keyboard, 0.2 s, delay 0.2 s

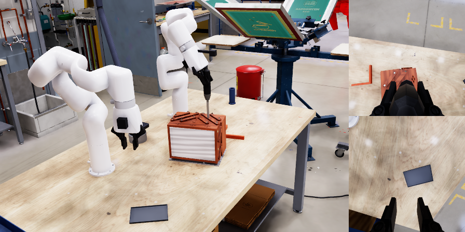R -209 617 1229, 0 100 0, 97 0 -23, 34. L 108 490 1566, 45 86 -23, -46 0 -89, 34. Camera 907, -3 39 92, 100 7 0

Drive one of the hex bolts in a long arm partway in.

L> d12 s4 x34
